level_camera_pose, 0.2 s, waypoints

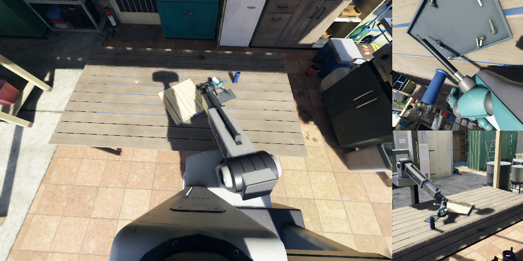R 225 794 744, 71 -38 59, 13 90 43, 0, tips 35 65 102, 18 32 74, 5 29 74, -8 26 68, -19 27 69. Base. Camera 884, 0 93 36, 100 0 0
R556699436571462559513590543000t500500500i500500500m500500500r500500500l500500500 B500500500

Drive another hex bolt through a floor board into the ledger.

R556698436571462559512590542000t499503499i501500500r500502486l502501478
